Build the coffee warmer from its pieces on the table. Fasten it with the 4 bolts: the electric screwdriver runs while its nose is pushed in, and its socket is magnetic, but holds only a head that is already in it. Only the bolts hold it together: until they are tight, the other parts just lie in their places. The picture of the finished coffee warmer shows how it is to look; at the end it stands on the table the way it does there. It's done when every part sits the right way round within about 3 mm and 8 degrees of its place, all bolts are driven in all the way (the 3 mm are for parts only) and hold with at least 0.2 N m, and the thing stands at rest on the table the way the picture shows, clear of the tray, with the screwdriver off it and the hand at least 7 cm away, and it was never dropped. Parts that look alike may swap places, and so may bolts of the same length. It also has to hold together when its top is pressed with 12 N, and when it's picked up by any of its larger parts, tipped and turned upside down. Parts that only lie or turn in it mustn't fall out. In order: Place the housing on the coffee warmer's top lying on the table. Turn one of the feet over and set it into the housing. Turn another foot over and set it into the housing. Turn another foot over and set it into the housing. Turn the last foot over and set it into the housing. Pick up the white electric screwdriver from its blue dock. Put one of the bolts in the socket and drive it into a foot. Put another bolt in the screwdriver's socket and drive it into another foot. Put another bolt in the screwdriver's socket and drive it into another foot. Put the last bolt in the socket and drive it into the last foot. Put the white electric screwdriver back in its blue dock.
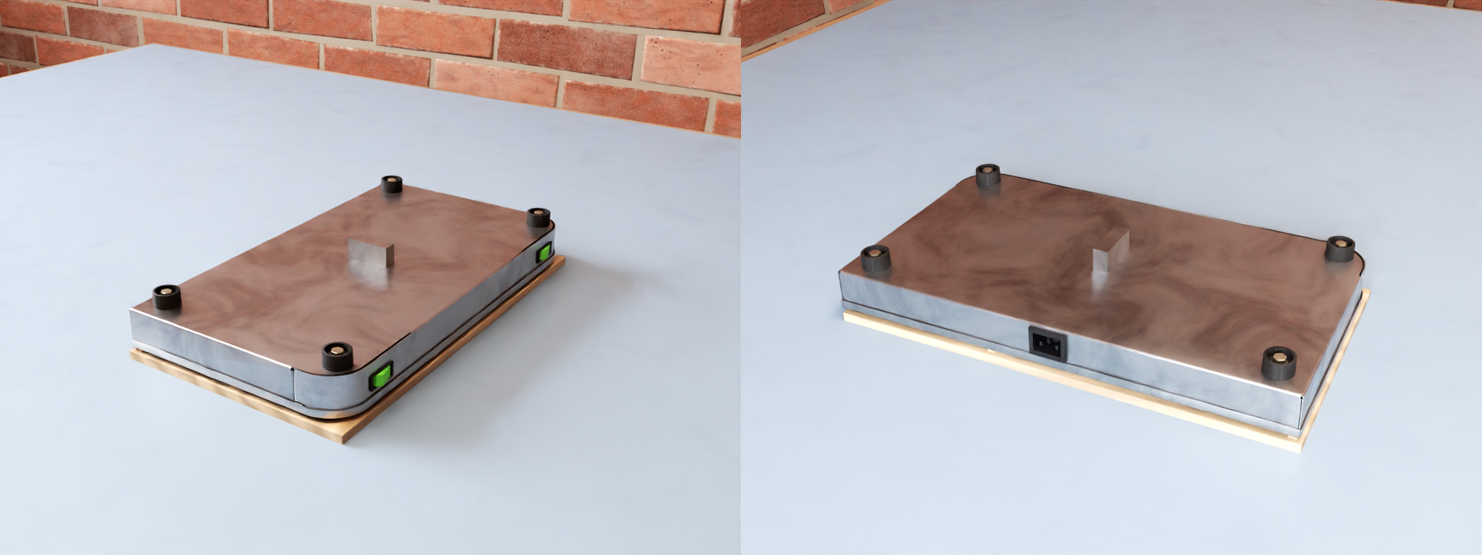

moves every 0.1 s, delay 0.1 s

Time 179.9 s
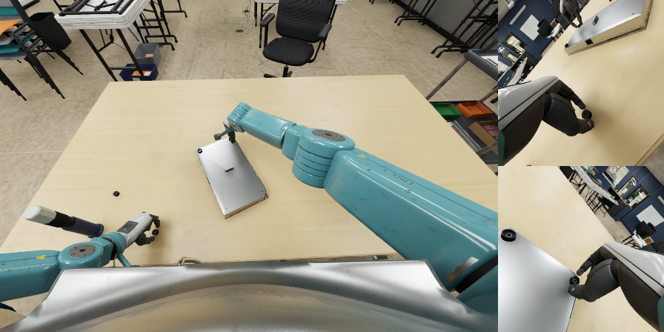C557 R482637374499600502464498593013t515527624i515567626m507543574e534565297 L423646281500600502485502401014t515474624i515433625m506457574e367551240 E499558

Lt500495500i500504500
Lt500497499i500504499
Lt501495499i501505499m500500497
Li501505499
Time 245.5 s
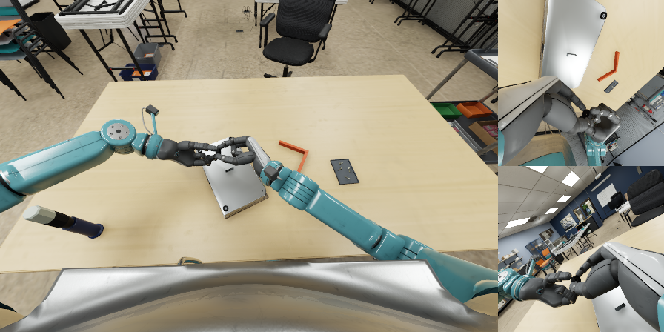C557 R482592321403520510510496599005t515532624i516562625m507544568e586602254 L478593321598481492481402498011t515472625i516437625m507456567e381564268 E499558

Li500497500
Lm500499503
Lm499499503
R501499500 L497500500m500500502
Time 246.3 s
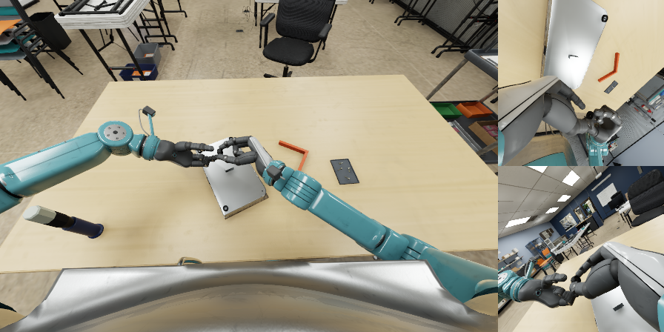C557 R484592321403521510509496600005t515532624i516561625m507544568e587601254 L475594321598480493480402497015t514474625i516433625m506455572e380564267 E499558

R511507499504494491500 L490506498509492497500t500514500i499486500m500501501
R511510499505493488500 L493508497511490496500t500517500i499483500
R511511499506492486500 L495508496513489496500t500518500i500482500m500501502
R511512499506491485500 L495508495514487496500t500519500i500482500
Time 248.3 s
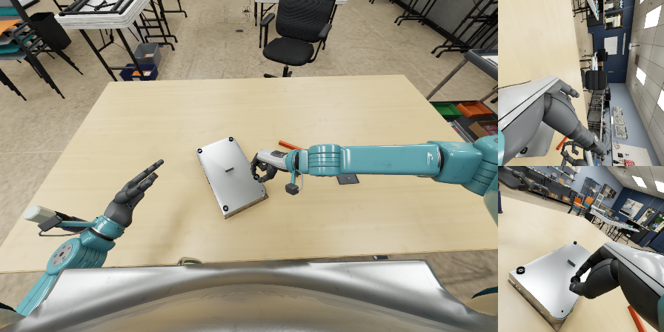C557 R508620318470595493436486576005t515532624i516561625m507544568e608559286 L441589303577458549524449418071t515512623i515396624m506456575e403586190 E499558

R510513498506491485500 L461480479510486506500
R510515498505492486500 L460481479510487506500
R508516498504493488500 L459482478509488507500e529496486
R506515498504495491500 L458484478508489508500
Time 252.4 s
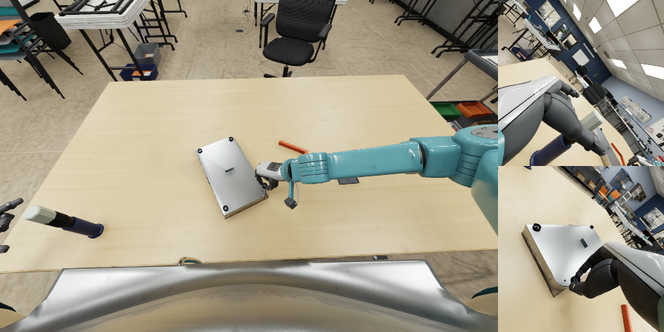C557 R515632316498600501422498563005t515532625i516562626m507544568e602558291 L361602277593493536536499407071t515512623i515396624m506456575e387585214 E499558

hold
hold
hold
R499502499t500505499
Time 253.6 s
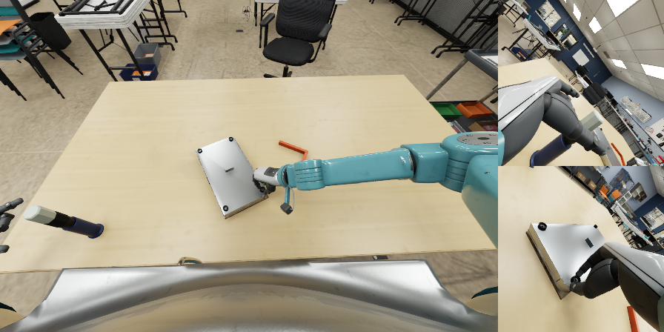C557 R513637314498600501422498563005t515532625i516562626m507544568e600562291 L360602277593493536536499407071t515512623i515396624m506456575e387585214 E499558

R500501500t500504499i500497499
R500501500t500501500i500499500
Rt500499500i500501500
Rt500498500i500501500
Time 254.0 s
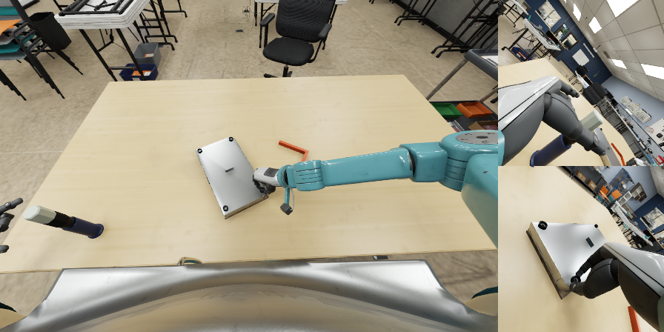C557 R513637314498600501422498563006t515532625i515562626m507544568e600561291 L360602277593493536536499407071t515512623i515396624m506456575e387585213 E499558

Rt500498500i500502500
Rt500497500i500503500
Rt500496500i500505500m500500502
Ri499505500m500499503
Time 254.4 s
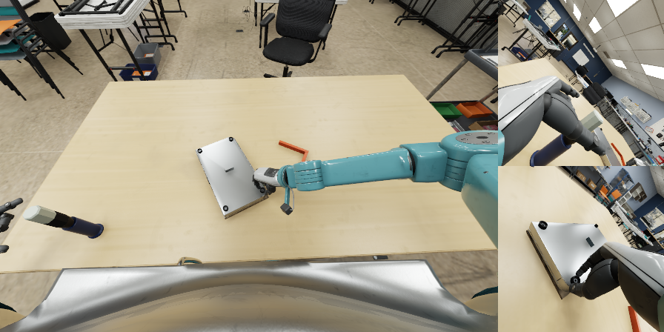C557 R513637314498600501422498563009t515530625i516564626m507544568e600561291 L361602277593493536536499407071t515512623i515396624m506456575e387585213 E499558

Ri499503500m500500505
hold
Ri500499500
Rm499500502
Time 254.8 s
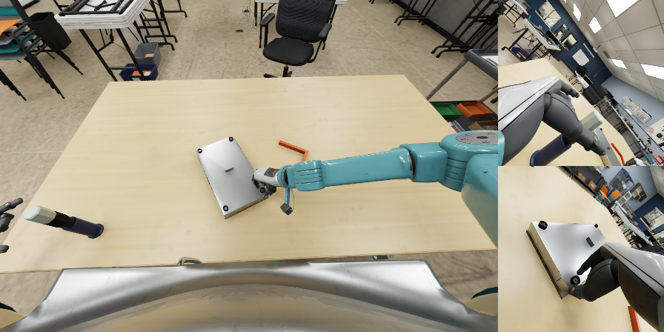C557 R513637314498600501422498563014t514527625i515568626m507543572e600561291 L361602277593493536536499407071t515512623i515396624m506456575e387585213 E499558

hold
hold
hold
hold
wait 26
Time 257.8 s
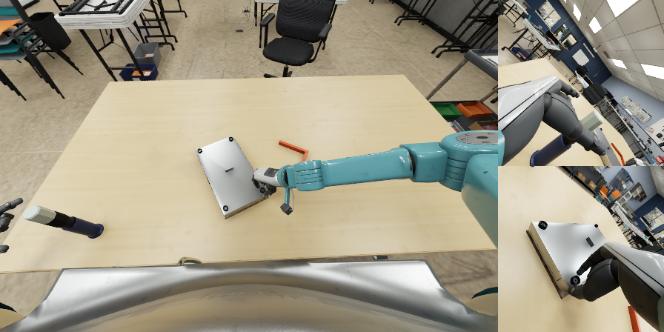C557 R513637314498600501422498563014t514527625i515567626m506543574e600561291 L361602277593493536536499407071t515512623i515396624m506456575e387585213 E499558

hold
hold
hold
hold
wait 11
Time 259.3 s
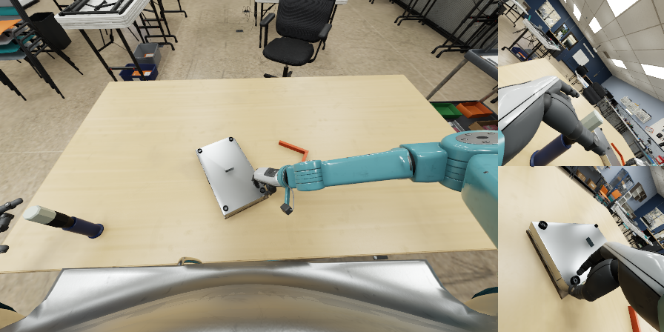C557 R513637314498600501422498563014t514527625i515567626m506543574e600561291 L361602277593493536536499407071t515512623i515396624m506456575e387585213 E499558

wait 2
R500499500
R500497500
R500494500
R503491502
R507488504499500499500
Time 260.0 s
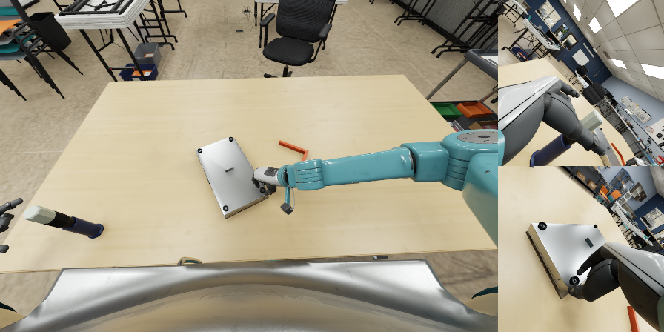C557 R513636314498600501422498563014t514527625i515567626m506543574e600561291 L361602277593493536536499407071t515512623i515396624m506456575e387585213 E499558

R515486509498500499500
R524486513497500498500
R533487518495500498500
R540490521495501497500
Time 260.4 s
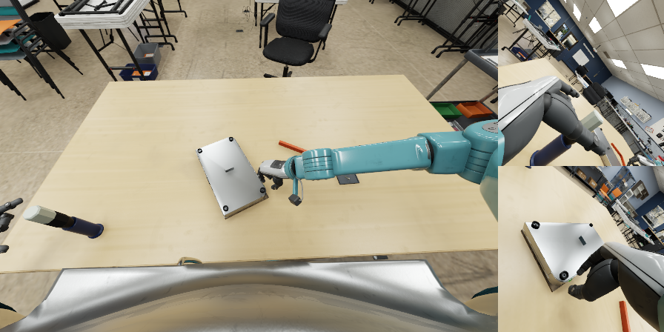C557 R519631317500600498422501563014t514527625i515567626m506543574e605554291 L361602277593493536536499407071t515512623i515396624m506456575e387585213 E499558

R543492522495501497500e515469494
R544495519495501497500
R544497518497501497500
R545500518498501497500
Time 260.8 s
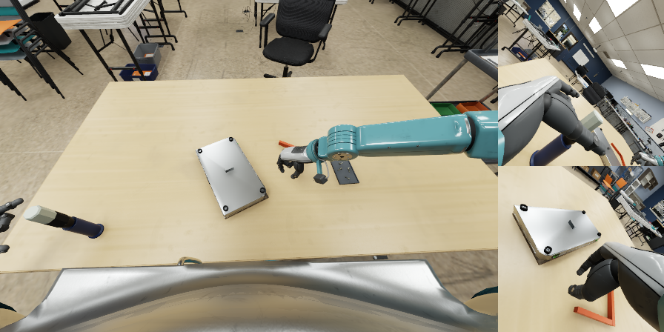C557 R537627326503600491423508563014t514527625i515567626m506543574e611542288 L360602277593493536536499407071t515512623i515396624m506456575e387585214 E499558

R546501518e514496487
R546502518499500498500
R546503517500501498500
R545502517502501499500
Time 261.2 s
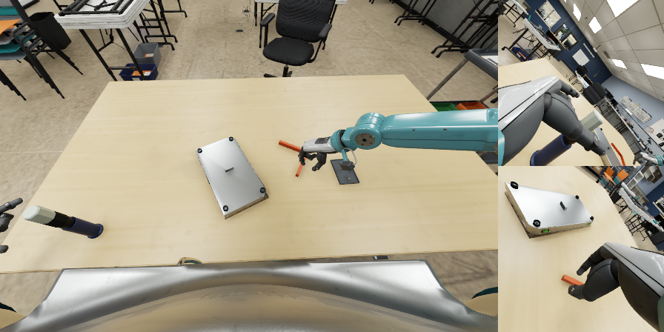C557 R556627333506599489424512564014t515527625i515567626m506543574e617538283 L361602277593493536536499407071t515512623i515396624m506456575e387585213 E499558

R546502516502501500500
R546501517502501500500
R547502517503501501500
R548503516504501501500
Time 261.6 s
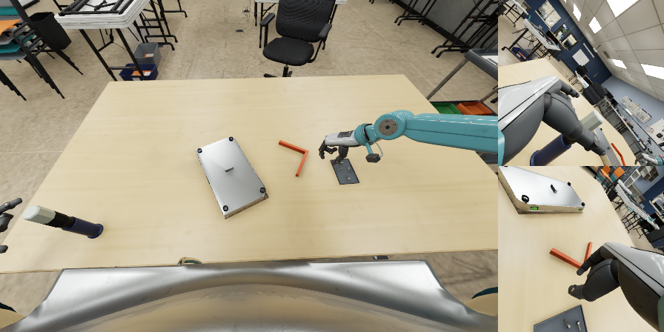C557 R576628340506599491425510566014t515527625i515567626m506543574e622541276 L361602277593493536536499407071t515512623i515396624m506456575e387585213 E499558

R549504515504502502500
R549505514503502502500e501511495
R543507511503501503500
R536507509504501503500
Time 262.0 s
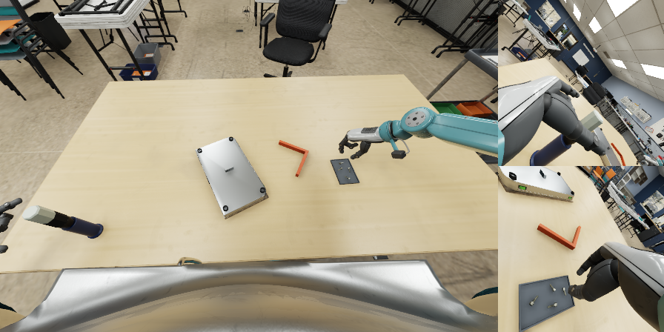C557 R596629346503600496427505568014t514527625i515567626m506543574e624546272 L360602277593493536536499407071t515512623i515396624m506456575e387585213 E499558

R526506506
R517504504502501501500
R508502502
hold
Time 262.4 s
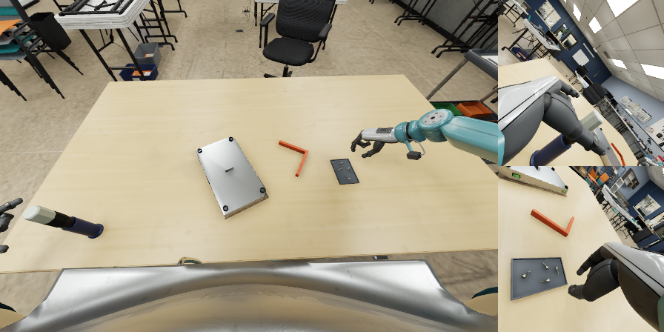C557 R607632349499600500428500569014t515527625i515567626m506543574e623550272 L360602277593493536536499407071t515512623i515396624m506456575e387585213 E499558

hold
hold
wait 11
Lt511492502i501502500m500500502
Lt541468499i504512498m499495512
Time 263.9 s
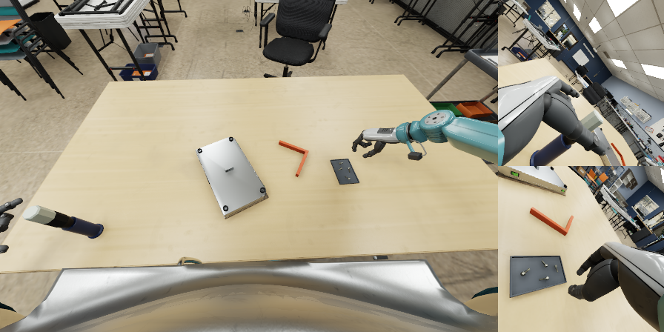C557 R608632349499600500428499569014t515527625i515567626m506543574e623551272 L361602277593493536536499407071t515512623i515396624m506456575e387585213 E499558

Lt558436484i506520490m498482526
Lt545413463i506518482m499468531
Lt514421458i504509483m499465524
Li502500491
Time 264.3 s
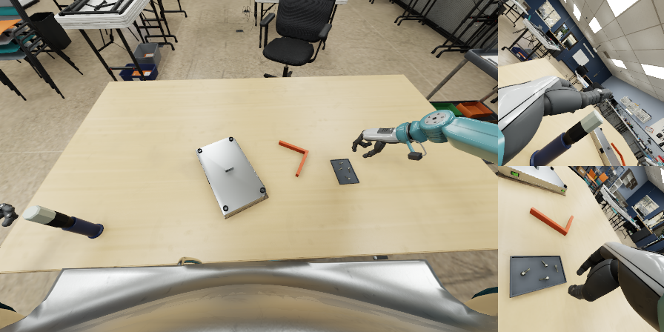C557 R608632349499600500428499569014t515527625i515567626m506543574e623551272 L361602277593493536536499407000t578442603i521419613m505435604e387585213 E499558

Lt492479486i501500495m500487504
Lt493491494
Lt495496499
Lt496497499
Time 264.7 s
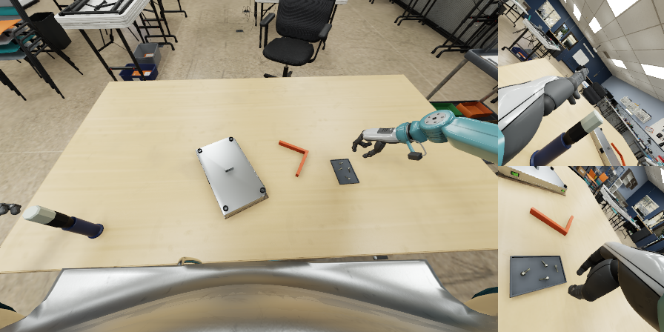C557 R608632349499600500428499569014t515527625i515567626m506543574e623551272 L360602277593493536536499407000t567407581i523419605m505416611e387585213 E499558

hold
Rt501498500i500503500
Rt500487502i499515502
Rt500473501i499526501
Rt500467499i500530499
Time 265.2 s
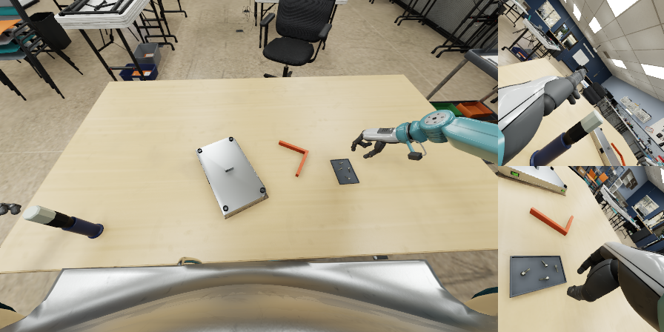C557 R608632349499600500428499569024t515520626i515576627m506543574e623551272 L361602277593493536536499407000t565405580i523419605m505416611e387585213 E499558

Rt501472496i501525496
hold
Rt500493498
hold
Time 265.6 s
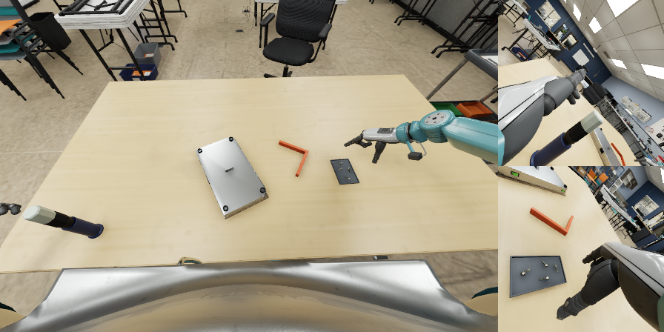C557 R608632349499600500428499569070t516489623i515605624m506543574e623551272 L361602277593493536536499407000t565405580i523419605m505416611e387585213 E499558

hold
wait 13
L502500501
L505501503
L510501505
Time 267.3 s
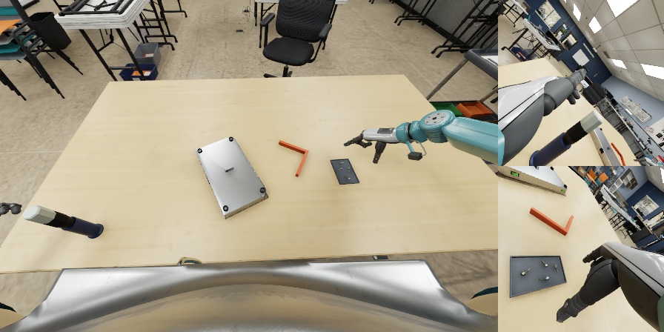C557 R608632349499600500428499569072t515488623i515606624m506543574e623551272 L361602277593493536536499407000t565405580i523419605m505416611e387585213 E499558

L515502507
L519501509
L523501510
L524500510
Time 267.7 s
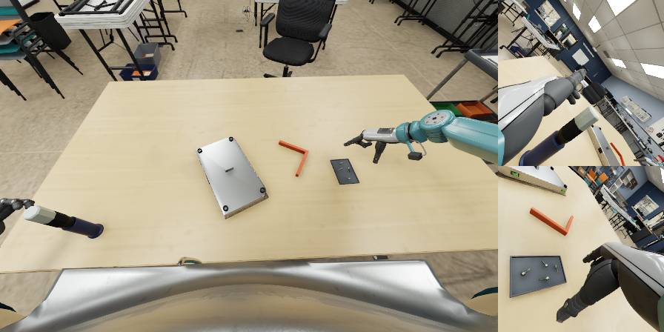C557 R608632349499600500428499569072t515488623i515606624m506543574e623551272 L368602281593493536536499407000t565405580i523419605m505416611e391588210 E499558

L523500509e514506489
L521500507
L519500505
L517500503
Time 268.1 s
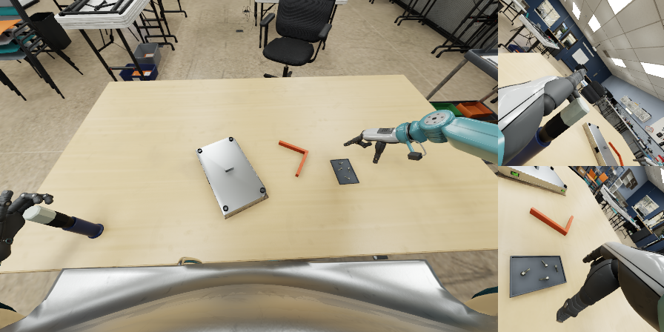C557 R608632349499600500428499569072t515488623i515606624m506543574e623551272 L377603284593493536536499407000t565405580i523419605m505416611e398591206 E499558

L514500501
L511501500
L509500499
L507499499
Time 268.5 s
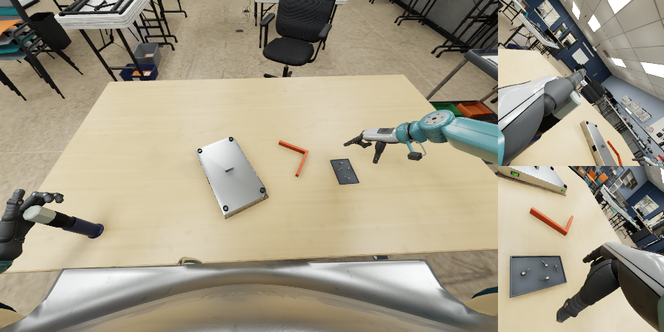C557 R608632349499600500428499569072t515488623i515606624m506543574e623551272 L383603284593493536536499407000t565405580i523419605m505416611e402593203 E499558

L505500499
hold
L501500500
Li500505498m500505498
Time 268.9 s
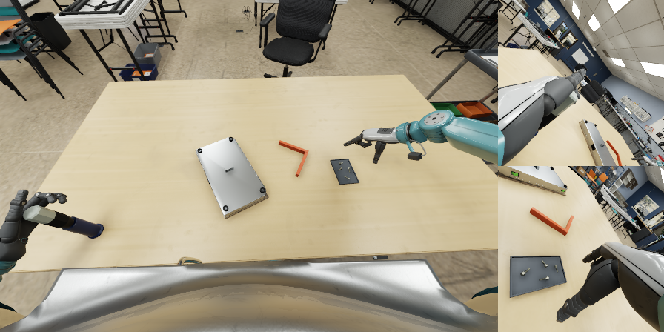C557 R608632349499600500428499569072t515488623i515606624m506543574e623551272 L385603284593493536536499407000t565405580i523419605m505416611e404593202 E499558

Li500513493m500514492
Li500513493m500514492
Li499512492m500513491
Li499510491m500511490
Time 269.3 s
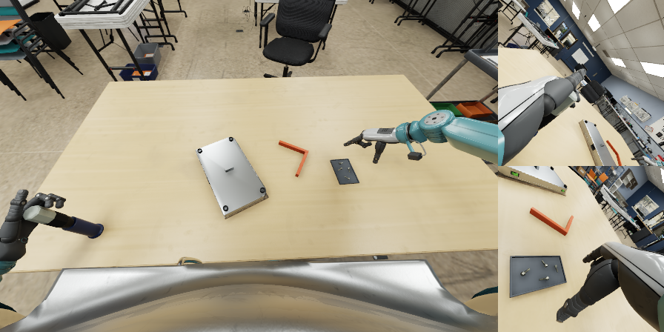C557 R608632349499600500428499569072t515488623i515606624m506543574e623551272 L385602284593493536536499407000t565405580i523432598m505429604e404593201 E499558

Li500509490m500510490
Li500508490m500509489
Li500500501m500507489
Li500498503m501506489
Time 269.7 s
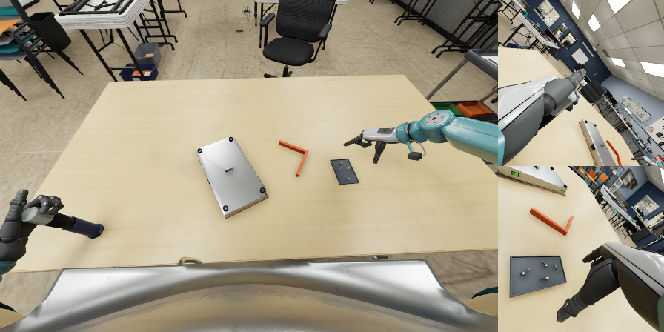C557 R608632349499600500428499569072t515488623i515606624m506543574e623551272 L385602284593493536536499407000t565405580i522442587m504441591e404593201 E499558

Lm500507488
L500501501i500501498m500501499
L500501501m500501498
L500501501i500503497m500501498
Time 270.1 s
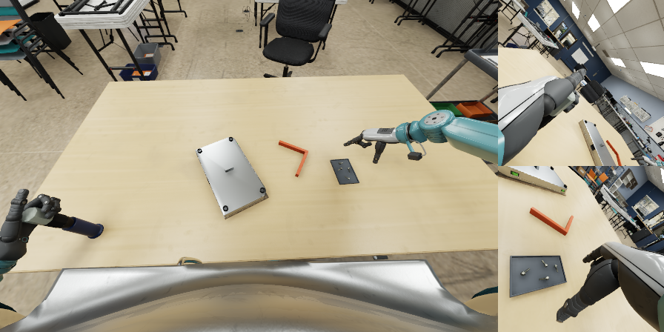C557 R608632349499600500428499569072t515488623i515606624m506543574e623551272 L385602284593493536536500407000t565405580i522440590m505446584e404593202 E499558

Li500503496
L501500501i500503496m500502496
L501501502i500503496
Li500502496m500502496
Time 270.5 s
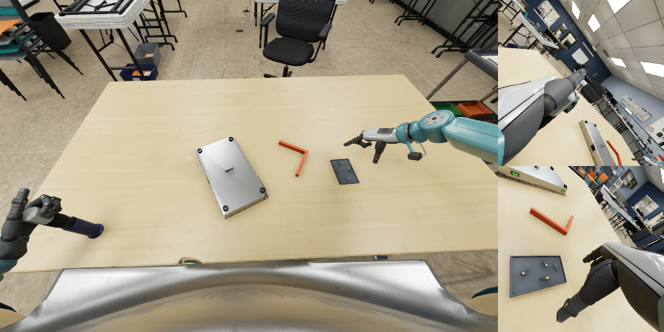C557 R608632349499600500428499569072t515488623i515606624m506543574e623551272 L385602285593494536536499407000t565405580i522444586m505447584e404593202 E499558

L500501501i500502496m500502496
L500501501i500502496
Lm500502496
Li500502496
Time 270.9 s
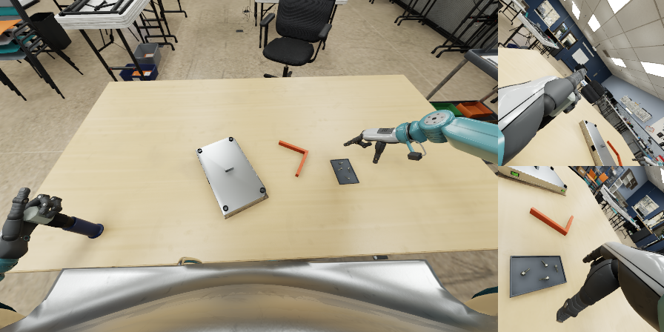C557 R608632349499600500428499569072t515488623i515606624m506543574e623551272 L385602285593494536536499407000t565405580i522445584m505449583e404593202 E499558

Lm500502496
Li500502496
Lm500502496
Li500502496
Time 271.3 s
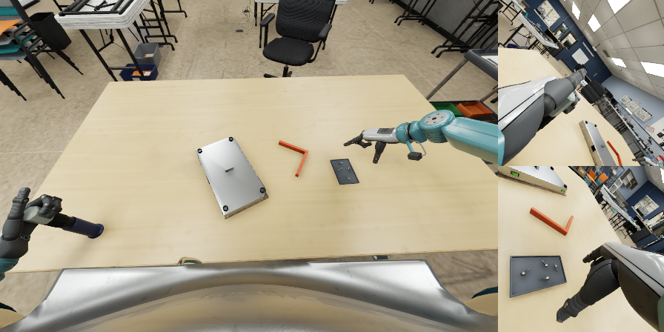C557 R608632349499600500428499569072t515488623i515606624m506543574e623551272 L386602286593494536537500407000t565405580i522446584m505450582e404594202 E499558

hold
Lm500502495
Li500502496
hold
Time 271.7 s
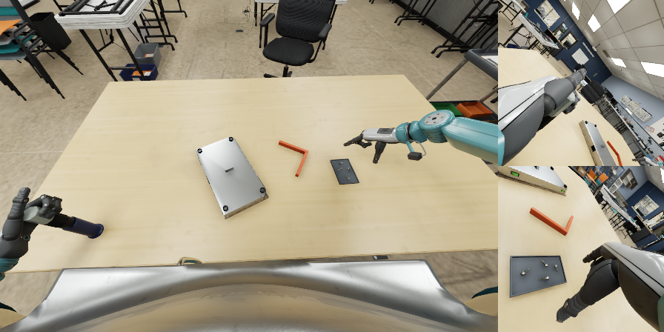C557 R608632349499600500428499569072t515488623i515606624m506543574e623551272 L386602286593494536537500407000t565405580i522447583m505450582e404594202 E499558

hold
Li500502496
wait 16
Li500502496
hold
hold
hold
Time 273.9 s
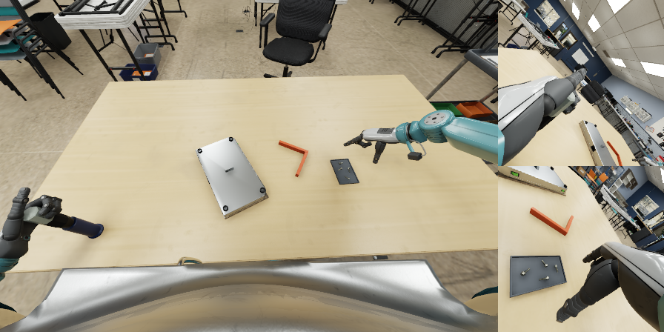C557 R608632349499600500428499569072t515488623i515606624m506543574e623551272 L386602286593494536537500407000t566405580i522448583m505451581e404594202 E499558

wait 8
L500500500
L500498501
L500494501
L500488502i500502496m500501495
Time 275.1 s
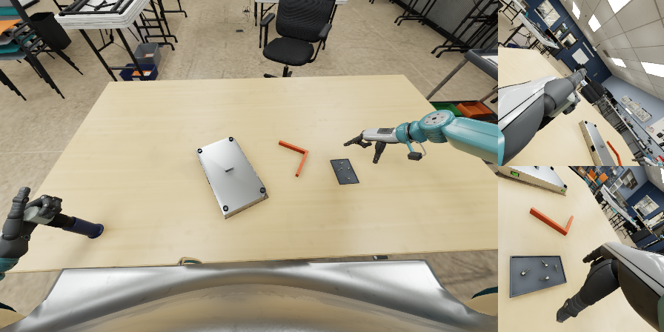C557 R608632349499600500428499569072t515488623i515606624m506543574e623551272 L386602286593493536536499407000t566405580i522449583m505451581e404594202 E499558

L501482502
L502476502m500501495
L501471501
L500466500i500502495m500501495
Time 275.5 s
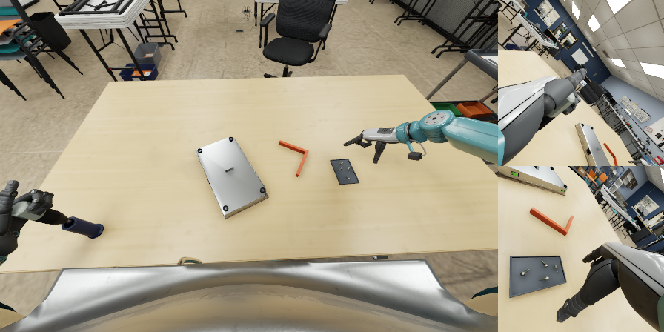C557 R608632349499600500428499569072t515488623i515606624m506543574e623551272 L386594286593493536536499407000t566405580i522449583m505452581e404592200 E499558

L500462500e492489490
L501460500m500501495
L501462500
L501466500m500501495
